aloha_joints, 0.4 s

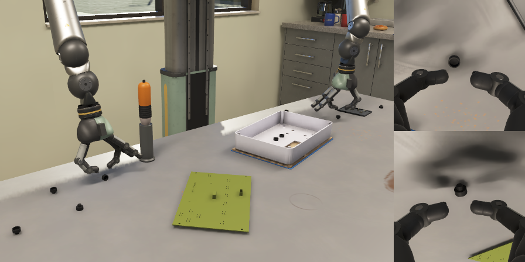R joints -54 75 1 92 -24 -5 -14, 255 -573 33, 22 5 -97, -3 100 4, 24, tips 0 -22 129, 23 103 129, 0 20 131, -23 103 129. L joints 65 65 -117 102 -41 -20 -8, 346 388 39, 0 0 -100, 63 78 0, 24, tips 0 22 129, 23 -103 129, 0 -20 131, -23 -101 131. Torso joints 884. Base. Camera 1172 -986 514, -73 58 -35, 62 78 1
[1.129, 1.142, -2.048, 1.780, -0.722, -0.340, -0.145, 0.19, 0.000, 0.022, 0.129, 0.023, -0.103, 0.129, 0.000, -0.020, 0.131, -0.023, -0.101, 0.131, -0.945, 1.312, 0.022, 1.606, -0.420, -0.086, -0.244, 0.19, 0.000, -0.022, 0.129, 0.023, 0.103, 0.129, 0.000, 0.020, 0.131, -0.023, 0.103, 0.129, 0.884, 0.000, 0.000, 0.000]

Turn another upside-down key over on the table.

[1.128, 1.143, -2.048, 1.781, -0.721, -0.341, -0.146, 0.19, 0.000, 0.022, 0.129, 0.023, -0.102, 0.130, 0.000, -0.020, 0.130, -0.023, -0.103, 0.129, -0.553, 1.317, -0.188, 1.545, -0.793, -0.186, -0.199, 0.19, 0.000, -0.021, 0.129, 0.023, 0.103, 0.129, 0.000, 0.020, 0.131, -0.023, 0.103, 0.129, 0.885, 0.000, 0.000, 0.000]
